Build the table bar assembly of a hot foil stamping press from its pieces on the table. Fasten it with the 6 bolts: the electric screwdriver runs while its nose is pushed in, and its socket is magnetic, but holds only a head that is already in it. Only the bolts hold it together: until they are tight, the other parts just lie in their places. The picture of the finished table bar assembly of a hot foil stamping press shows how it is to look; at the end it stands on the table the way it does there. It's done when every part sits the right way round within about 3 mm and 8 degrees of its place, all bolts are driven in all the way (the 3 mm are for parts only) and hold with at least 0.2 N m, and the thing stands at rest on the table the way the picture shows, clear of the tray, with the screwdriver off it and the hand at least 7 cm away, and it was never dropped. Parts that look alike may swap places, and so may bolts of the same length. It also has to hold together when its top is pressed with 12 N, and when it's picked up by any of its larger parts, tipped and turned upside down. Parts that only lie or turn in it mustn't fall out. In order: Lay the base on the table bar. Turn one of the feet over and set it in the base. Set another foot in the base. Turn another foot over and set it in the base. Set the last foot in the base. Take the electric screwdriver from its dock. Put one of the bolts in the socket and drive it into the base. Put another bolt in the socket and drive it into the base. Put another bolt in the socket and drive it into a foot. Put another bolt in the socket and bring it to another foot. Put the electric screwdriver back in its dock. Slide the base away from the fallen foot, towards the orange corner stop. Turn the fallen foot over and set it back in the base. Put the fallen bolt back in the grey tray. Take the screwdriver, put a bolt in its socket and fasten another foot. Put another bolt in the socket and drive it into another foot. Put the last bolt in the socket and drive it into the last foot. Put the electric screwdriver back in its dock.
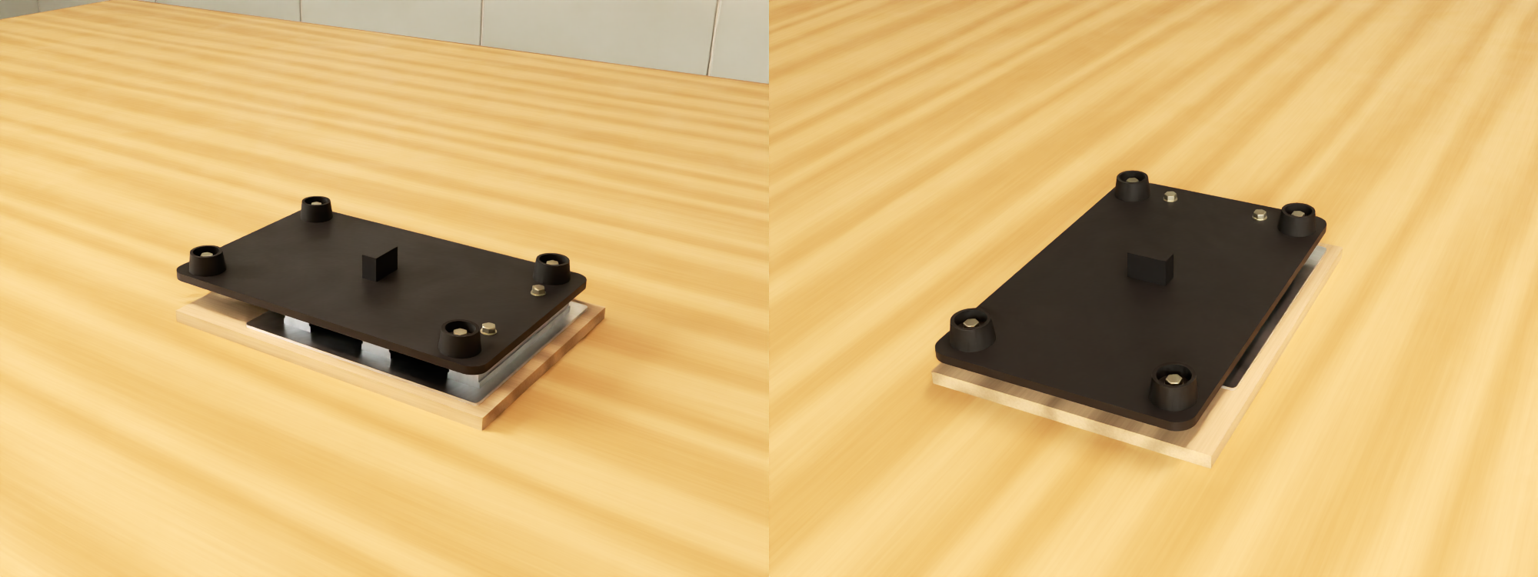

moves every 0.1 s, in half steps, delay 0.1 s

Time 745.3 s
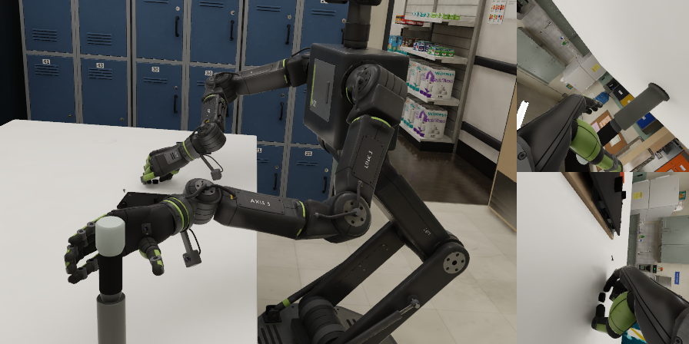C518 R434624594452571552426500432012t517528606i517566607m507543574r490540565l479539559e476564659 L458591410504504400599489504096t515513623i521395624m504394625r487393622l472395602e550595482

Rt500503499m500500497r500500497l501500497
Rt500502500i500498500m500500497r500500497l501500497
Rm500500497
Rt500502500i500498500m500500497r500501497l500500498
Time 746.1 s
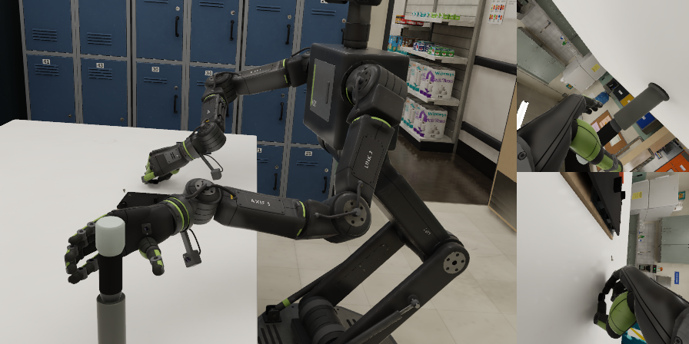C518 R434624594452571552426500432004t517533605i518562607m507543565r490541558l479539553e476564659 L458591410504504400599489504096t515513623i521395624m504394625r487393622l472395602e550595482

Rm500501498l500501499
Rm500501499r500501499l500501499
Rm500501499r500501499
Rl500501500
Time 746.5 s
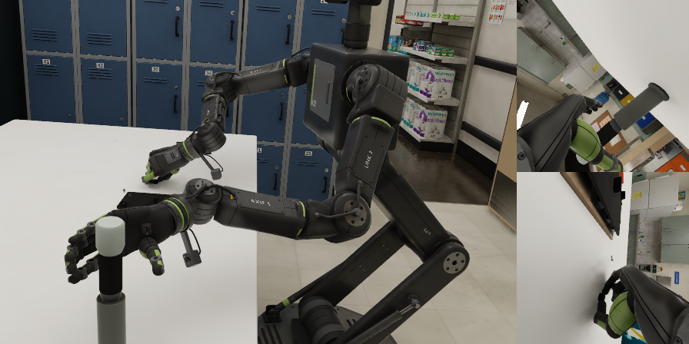C518 R434624594453571552426500432004t518533605i519561607m507544563r490542557l479540551e476564659 L458591410504504400599489504096t515513623i521395624m504394625r487393622l472395602e550595482

Rl500501500
hold
R501496504495502495500
R499492504488502490500
R499490504479500483500i500496499
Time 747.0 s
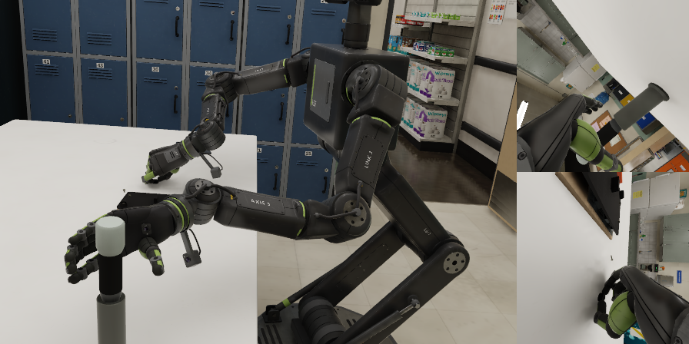C518 R434624594455573551426501433004t518534606i519561607m507545563r490543556l478542551e476564659 L458591410504504400599489504096t515513623i521395624m504394625r487393622l472395602e550595482

R501488504475500477500t500504499
R501490504470500472500e508484543
R500492502465500469500i501496498
R499494504463500467500
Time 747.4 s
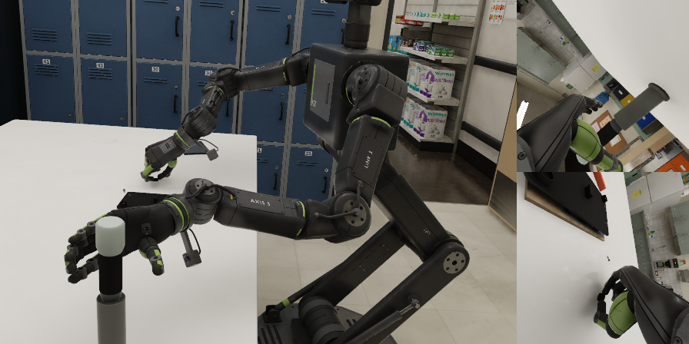C518 R435623594470589534426501433004t518534606i518561607m507545563r490543556l478542551e478562667 L458591410504504400599489504096t515513623i521395624m504394625r487393622l472395602e550595482

R499498506463500467500
R499498506463500467500t500505498
R499498504465500467500
R501500504465500467500
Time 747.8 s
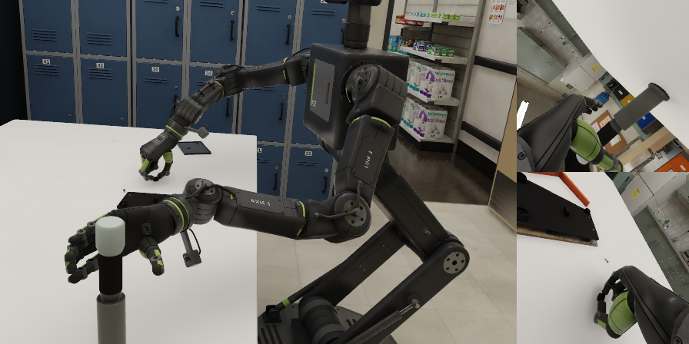C518 R435623593497600504426501433004t517534606i518561607m507545563r490543556l478542551e482560678 L458591410504504400599489504096t515513623i521395624m504394625r487393622l472395602e550595482

R501500504463500467500
R501502504463500467500
R500504502465502469500
R502508502467502470500
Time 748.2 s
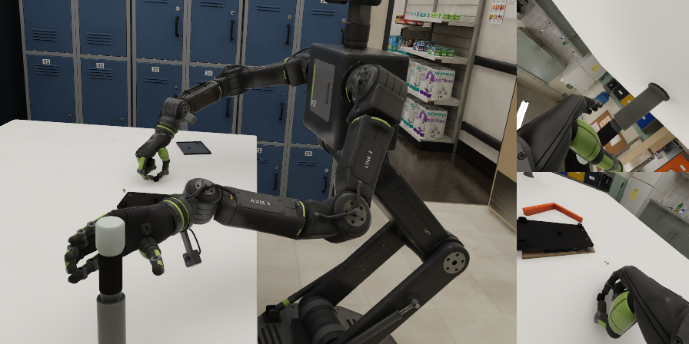C518 R436623593518596480426500433004t517534606i518561607m507545563r490543556l478542551e484561682 L458591410504504400599489504096t515513623i521395624m504394625r487393622l472395602e550595482

R502508502470500474500e510524499
R502506502477500479500
R502504500484500486500t501504498
R504504499491500491500
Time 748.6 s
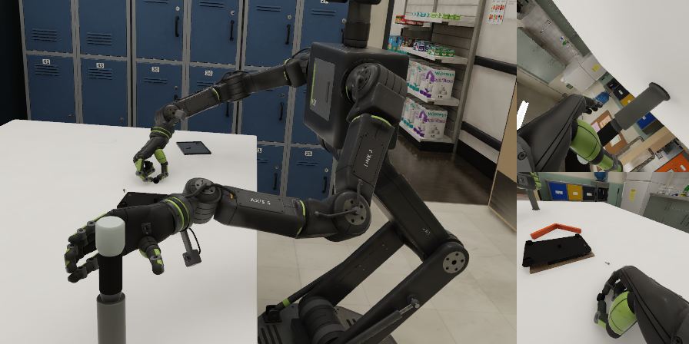C518 R436625592534586462425500434004t517534606i518561607m507545563r490543556l478542551e487566682 L458591410504504400599489504096t515513623i521395624m504394625r487393622l472395602e550594482

Rt500503498i500497499m500500501
R504502499t500502500i500499500
Rt499500500i500501500m500500499
Rt500497501i500503500m500500499
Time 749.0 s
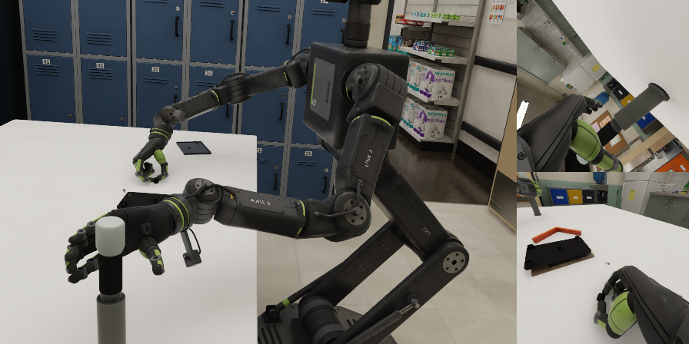C518 R436625592536584459425500434005t517533606i518561607m507545563r490543556l478542551e487568682 L458591410504504400599489504096t515513623i521395624m504394625r487393622l472395602e550595482

hold
Rt500498500
Rt500498499i500502500m500499504r500499502l500499502
Rt499495500i499504501m500498507r500499504l500499503
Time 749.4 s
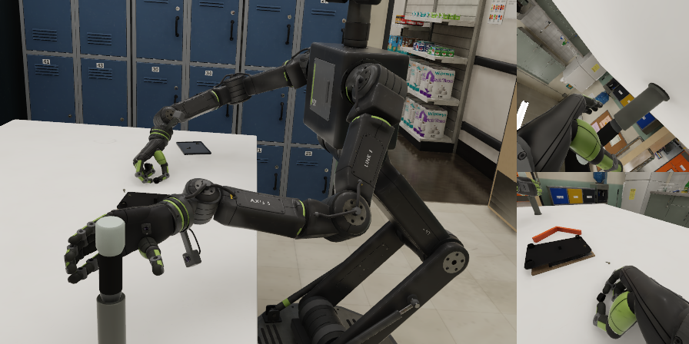C518 R436625592536584459425500434008t517531606i518564607m507545563r490542556l478542551e487568682 L458591410504504400599489504096t515513623i521395624m504394625r487393622l472395602e550595482

Rt500495500m500498507r500497505l501497504
Ri499503500m500500506r500499506l501499505
Rt500499500m500501505
Rr500501503l500500503
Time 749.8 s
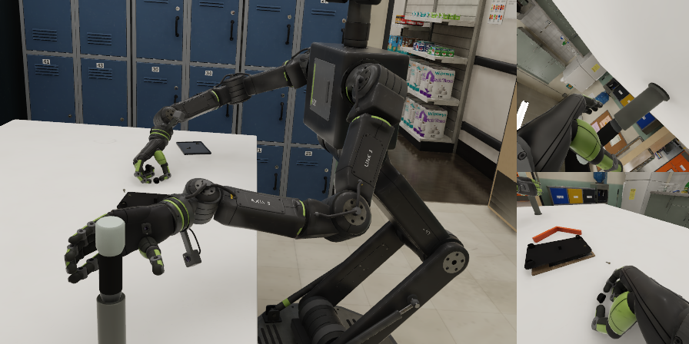C518 R436625592536584459425500434015t517526606i517568608m507543572r490540563l479539557e487568682 L458591410504504400599489504096t515513623i521395624m504394625r487393622l472395602e550595482

Rr500500502
Rl500500502
hold
Rr500500501
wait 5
R502496500505500507500
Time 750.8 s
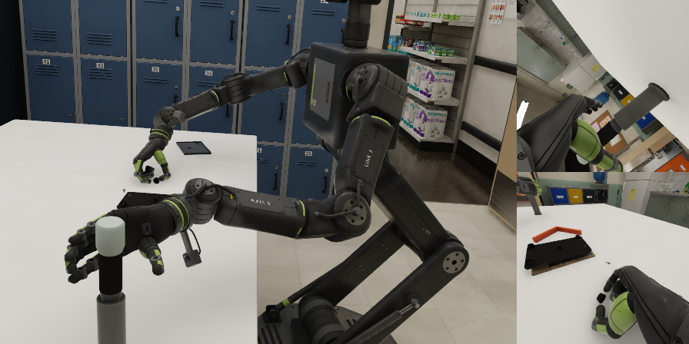C518 R436625592536584459425500434015t517526606i517568607m507544574r490540566l479539560e487568682 L458591410504504400599489504096t515513623i521395624m504394625r487393622l472395602e550595482

R502494500514498514500
R502494500521498519500
R504496501528500524500
R504496499533500530500
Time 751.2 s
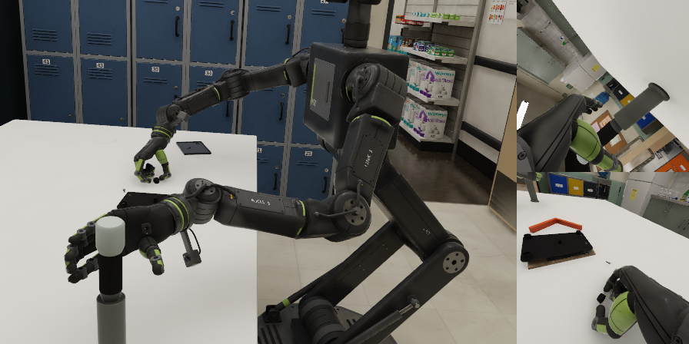C518 R436625592527592471426500433015t517526606i517568607m507544574r490540566l479539560e486564682 L458591410504504400599489504096t515513623i521395624m504394625r487393622l472395602e550595482

R504494499535500531500
R504496497535500533500
R504498497535500535500
R504498499535500533500
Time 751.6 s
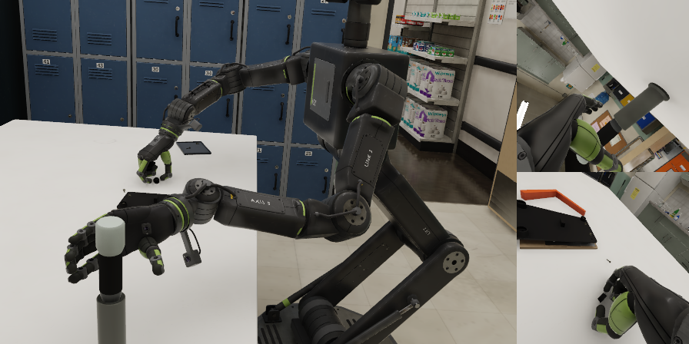C518 R436625593504600496426500433015t517526606i517568607m507544574r490540566l479539560e483559680 L458591410504504400599489504096t515513623i521395624m504394625r487393622l472395602e550595482

R504496499535500533500e481498466
R504496499537500533500
R504496497537498533500
R504496497535498533500
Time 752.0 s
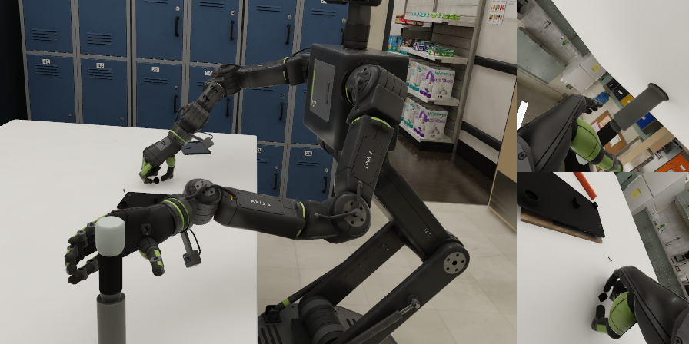C518 R436625594476593527426500433015t517526606i517568607m507544574r490540566l479539560e478560671 L458591410504504400599489504096t515513623i521395624m504394625r487393622l472395602e550595482

R504500497535500533500
R504502499533500530500
R504502499526500525500
R504502501519500520500
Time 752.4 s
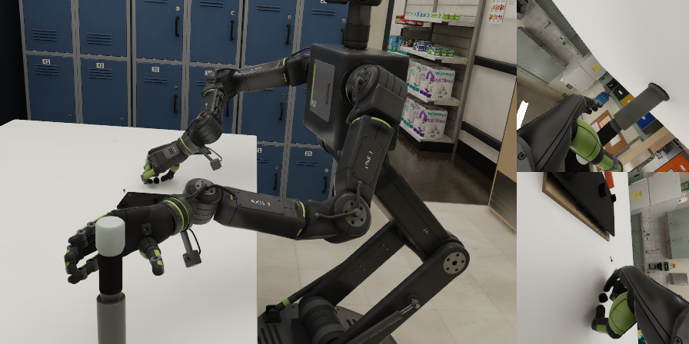C518 R435624594457577547426500433015t517526606i517568607m507544574r490540566l479539560e476562661 L458591410504504400599489504096t515513623i521395624m504394625r487393622l472395602e550595482

R504502501514500514500t500504500i500496500e496500472
R502500502509500507500t500502499i500498499r500500499l500500499
Rt501505499i501496499m500500497r500500497l500500497
Ri501497499l501500497
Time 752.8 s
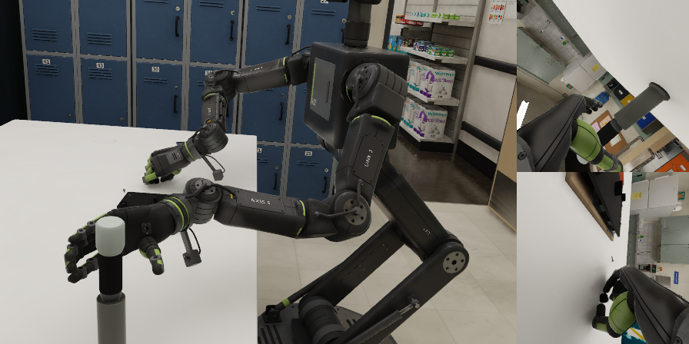C518 R435624594452571552426500433011t517528606i518566607m507544574r490540566l479539559e475562657 L458591410504504400599489504096t515513623i521395624m504394625r487393622l472395602e550594482

Rm500500497r500500497
Rt500503499i500498499m500500497r500500497l501501498
Ri500498499m500500497r500500497l500500498
Rt500502499i500497500m500500497r500500497l500500498
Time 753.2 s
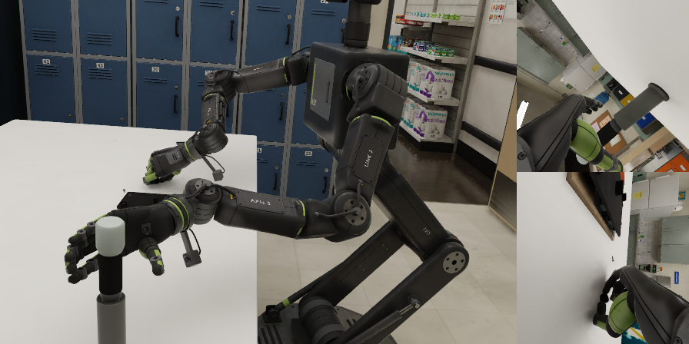C518 R435624594452571552426500433006t518532605i518563606m507544569r490540562l479540556e475562657 L458591410504504400599489504096t515513623i521395624m504394625r487393622l472395602e550595482

Rt500502500m500500497r500500497l500500498
Rt500503500i500497500m500500497l500501498
Rt501504499i501497499m500500497r500501497l500501498
Ri501496499m500500497l500501498
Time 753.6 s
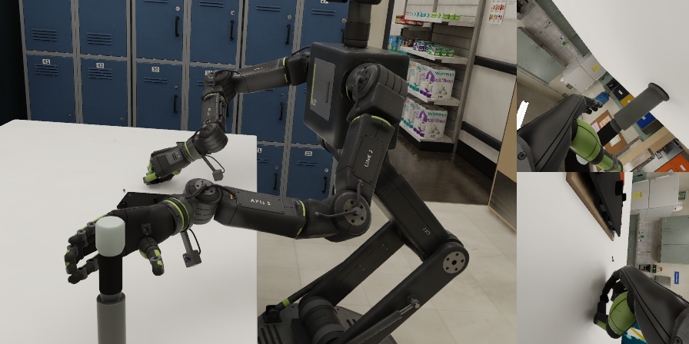C518 R435624594453571552426500433005t517533606i518562607m507544565r490540558l479540553e475562657 L458591410504504400599489504096t515513623i521395624m504394625r487393622l472395602e550594482

Rm500501498
Rr499501499l500501499
Rt500504499
Rr499502499
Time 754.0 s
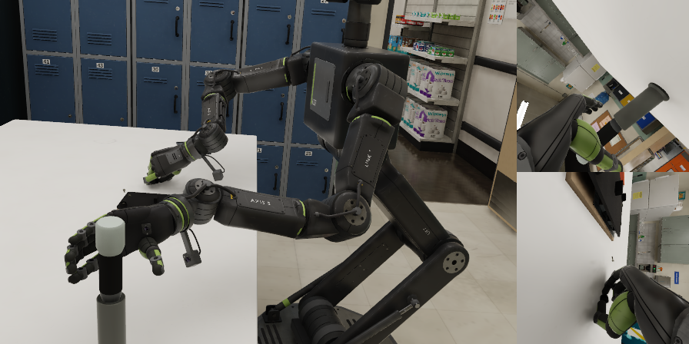C518 R435624594452571552426500433005t518533606i518561607m507545563r490542556l478542551e475562657 L458591410504504400599489504096t515513623i521395624m504394625r487393622l472395602e550594482

R502498502495500497500
R501494504491500491500
R501490504484500484500
R500488502475500477500
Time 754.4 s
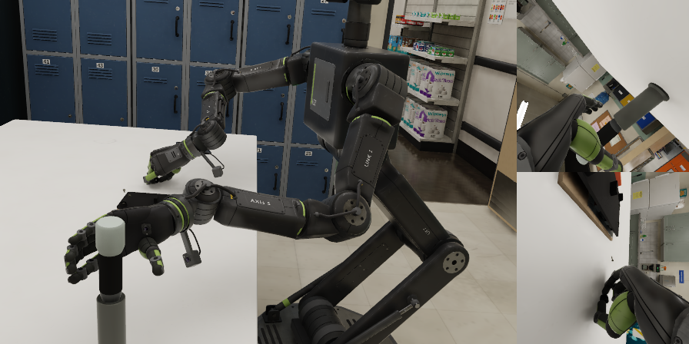C518 R436624594456575549426501433004t518534606i518561607m507545563r490543556l478542551e475562659 L458591410504504400599489504096t515513623i521395624m504394625r487393622l472395602e550594482

R498488502470500474500
R498490502467500470500
R500492502465500467500
R501496504463500467500
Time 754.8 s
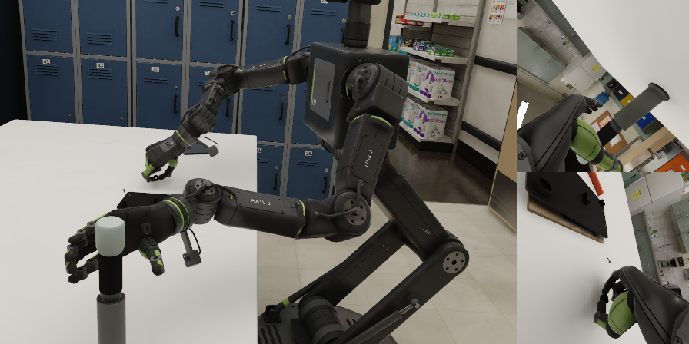C518 R436623593474592529426501433004t518534606i518561607m507545563r490543556l478542551e478560668 L458591410504504400599489504096t515513623i521395624m504394625r487393622l472395602e550594482

R499498506463500467500
R499500504465500467500
R499498504465500467500e512492529
R500500502463500467500
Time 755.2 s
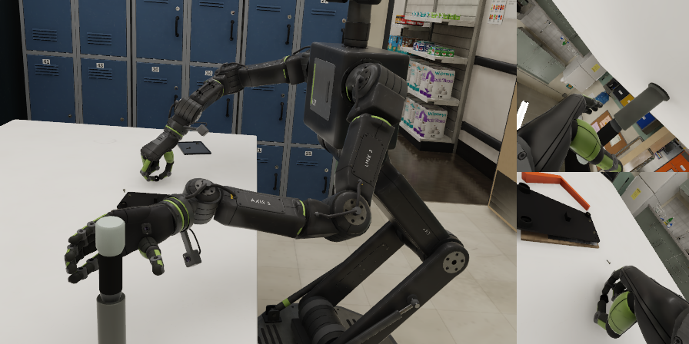C518 R437623592498600503426501433004t518534606i518561607m507545563r490543556l478542551e481559677 L458591410504504400599489504096t515513623i521395624m504394625r487393622l472395602e550594482

R498500502463500467500
R499504504465500467500
R499506504467500470500
R503508504470500474500i500495498
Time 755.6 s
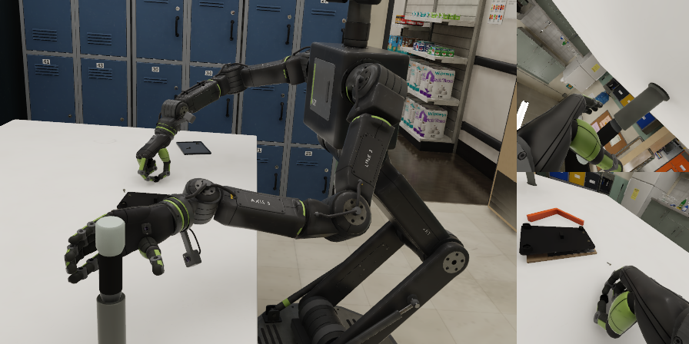C518 R437624592522595476426501433004t518534606i518561607m507545563r490543556l478542551e484560682 L458591410504504400599489504096t515513623i521395624m504394625r487393622l472395602e550594482

R503508504475500477500
R502508502481500482500
R504506501488500488500i501496498
hold
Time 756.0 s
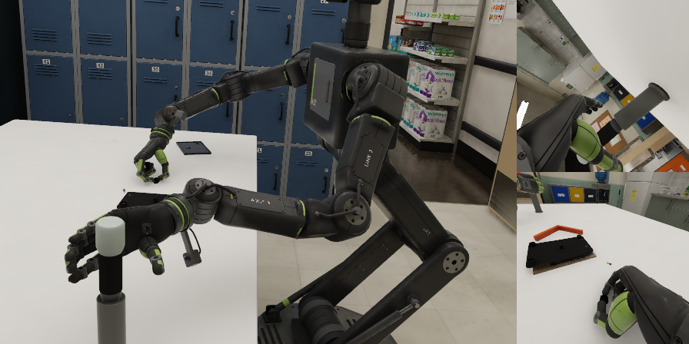C518 R437625592536584460426500433004t518533606i518561607m507545563r490543556l478542551e487567682 L458591410504504400599489504096t515513623i521395624m504394625r487393622l472395602e550594482

Rt500502499i500498499
Rt500501500i499500500
Rt500498500i499502500
Rt500497501i499503501
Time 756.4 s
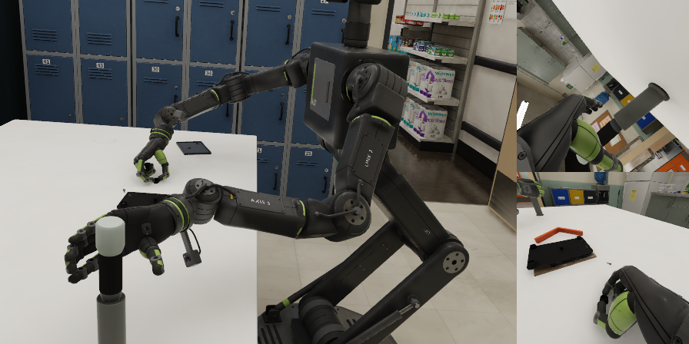C518 R437625592536584459426500433005t518533606i518561606m507545563r490543556l478542551e487567682 L458591410504504400599489504096t515513623i521395624m504394625r487393622l472395602e550594482

hold
Rt500499499i500501500
Rt500495500i500504500m500499504r500499502l500499501
Ri499504500m500498507r500498506l500500503
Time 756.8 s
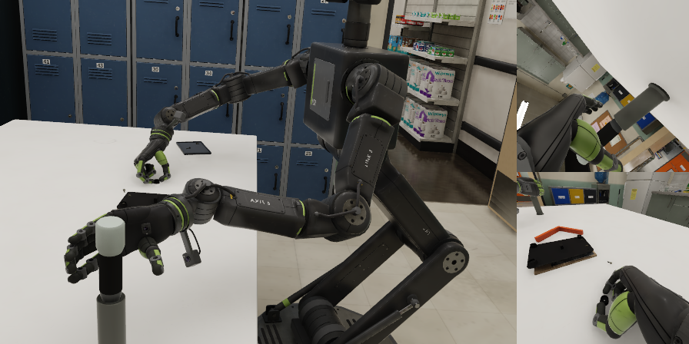C518 R437625592537584460426500433009t518530606i518563607m507545563r490543556l478542551e487567682 L458591410504504400599489504096t515513623i521395624m504394625r487393622l472395602e550594482

Rt499497500m500498507r500499504l500499504
Rm500500506r501497504l501498506
Ri500501501m500501504r501498504
hold
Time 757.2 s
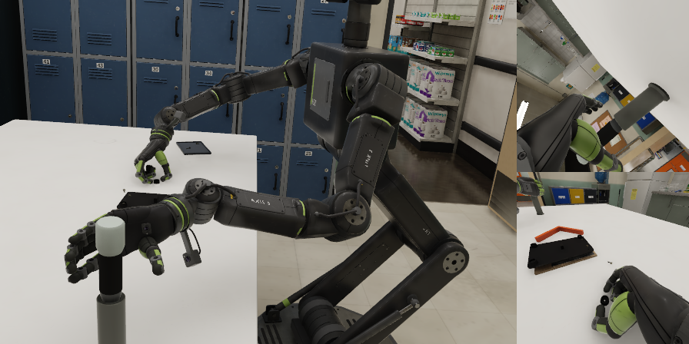C518 R437625592537584460426500433014t517526606i517567607m507543572r490540562l478540557e487567682 L458591410504504400599489504096t515513623i521395624m504394625r487393622l472395602e550594482

Rm500500502r500500502l500500502
hold
Rr499501501
hold
Rr500501501
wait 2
R502498502500500502500
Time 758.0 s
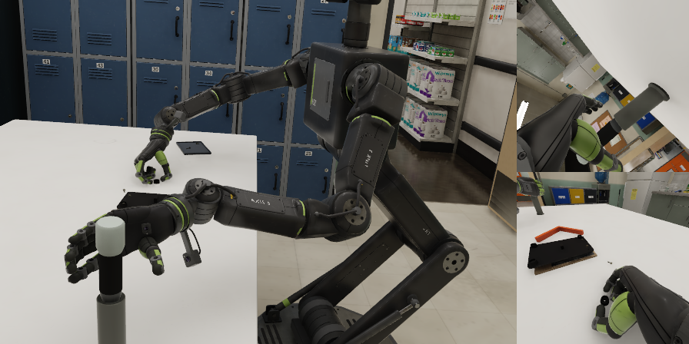C518 R437625592537584460426500433014t517526606i517568608m507543574r490540566l479539560e487567682 L458591410504504400599489504096t515513623i521395624m504394625r487393622l472395602e550594482

R502496502505500507500
R502496502514500512500
R500496502521500517500
R500494502525500523500e484460498
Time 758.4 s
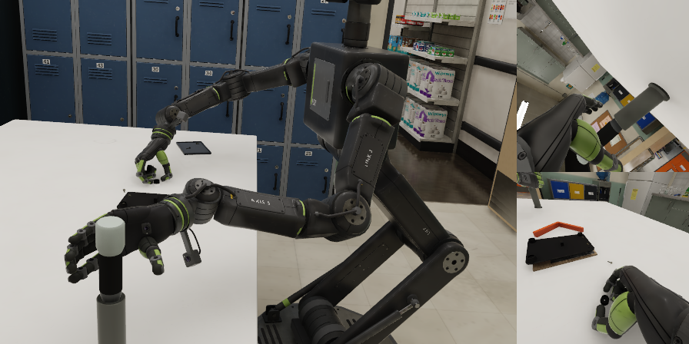C518 R437625592531589466426500433014t517526606i517568608m507543574r490540566l479539560e486565682 L458591410504504400599489504096t515513623i521395624m504394625r487393622l472395602e550594482

R503494504528500528500
R505496503531500530500
R503496504528500526500
R500498502523500523500
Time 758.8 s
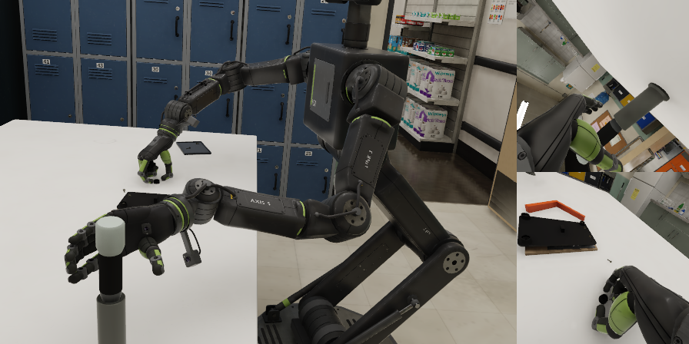C518 R437625593512598487426500433014t517526606i517568608m507543574r490540566l479539560e483558682 L458591410504504400599489504096t515513623i521395624m504394625r487393622l472395602e550595482

R500500502519500518500
R500500502514500514500t500502500i500498500
Rt500503499i500497499m500500499l500500499
R502500502502500502500t501505499i501495498m500500497r500500497l500500497
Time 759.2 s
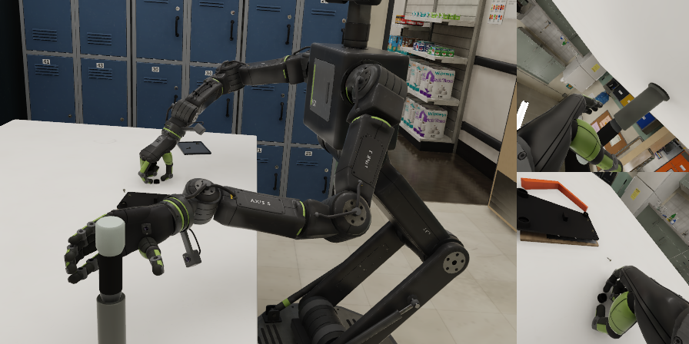C518 R436625594500600499426500433013t517527606i517567608m507543574r490540566l479539560e482557680 L458591410504504400599489504096t515513623i521395624m504394625r487393622l472395602e550595482

Ri501496498l501500497
Rt500503499i500497499m500500497r500500497
Rt500502500i500498500m500500497r500500497l501501498
Rm500500497r500500497l500500498
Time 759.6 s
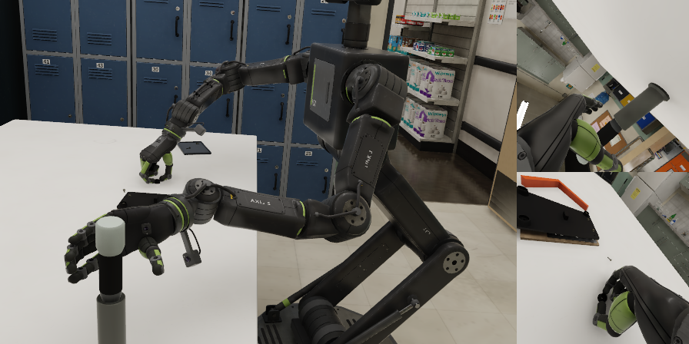C518 R436626594500600500426500433006t518532605i518562606m507543571r490540562l479539556e482557679 L458591410504504400599489504096t515513623i521395624m504394625r487393622l472395602e550595482

Rt500502500i500497500m500500497r500500497l500500498
Rt500502499m500500497r500500497l500500498
Rt500503499i500497499m500500497l500501498
Rt501504499i501496499m500500497r500501498l500501498
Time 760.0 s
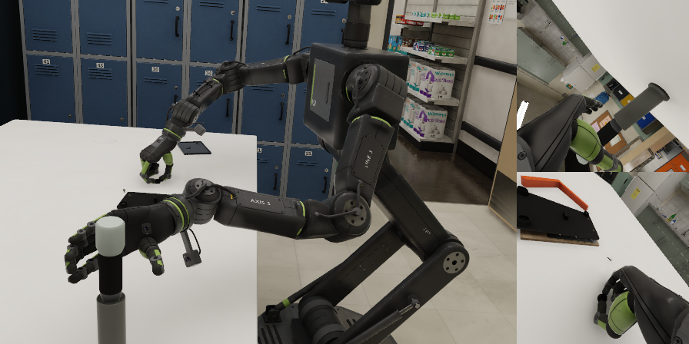C518 R436626594500600500426500433004t517533605i518561607m507544566r490540558l479540553e482557679 L458591410504504400599489504096t515513623i521395624m504394625r487393622l472395602e550595482

Rl500501498
Rm500501498r499501499
Rr499501499l500501499
Rm500501499
Rr500501499
Rr500502499
hold
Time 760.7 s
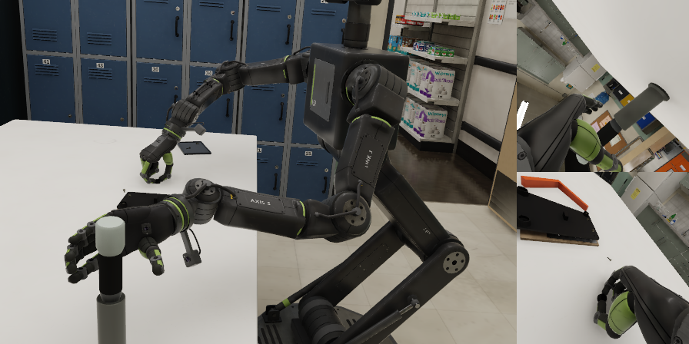C518 R436626594500600500426500433004t518533606i519561607m507545563r490543556l478542551e482557679 L458591410504504400599489504096t515513623i521395624m504394625r487393622l472395602e550595482

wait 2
R502494502
R502484502
R500472500i500496498
R499464494
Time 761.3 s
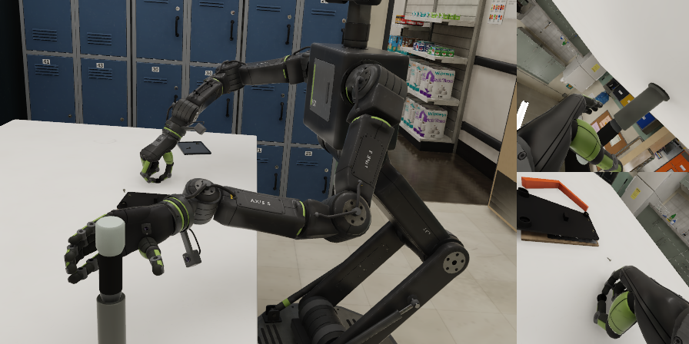C518 R436624594500600500426500433004t518533606i519561607m507545563r490543556l478542551e482557680 L458591410504504400599489504096t515513623i521395624m504394625r487393622l472395602e550595482

R495460482e488478486
R492460461
R490462441
R487468425
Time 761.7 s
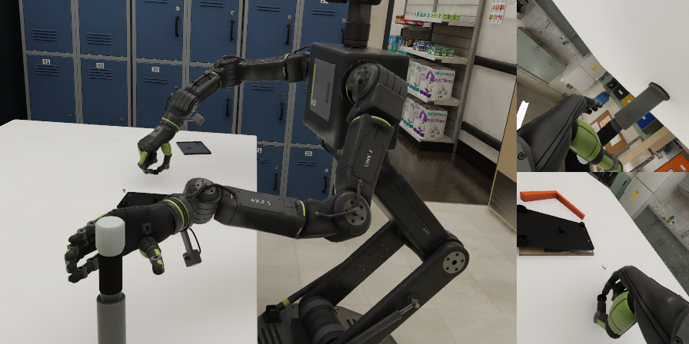C518 R435616589500600500426500433004t518533606i518561607m507545563r490543556l478542551e479553677 L458591410504504400599489504096t515513623i521395624m504394625r487393622l472395602e550595482

R486476413
R485484409t500504499e473496413
R486492415
R488496427i501495498
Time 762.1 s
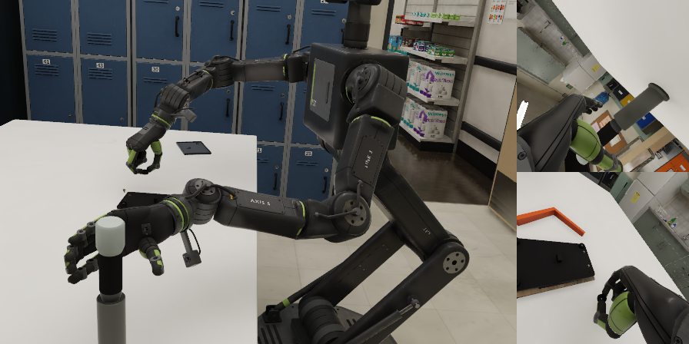C518 R432612571501600500426501433004t518533606i518561607m507545563r490543556l478542551e473552660 L458591410504504400599489504096t515513623i521395624m504394625r487393622l472395602e550595482

R490500443
R495510462t500504498
R497512480
hold
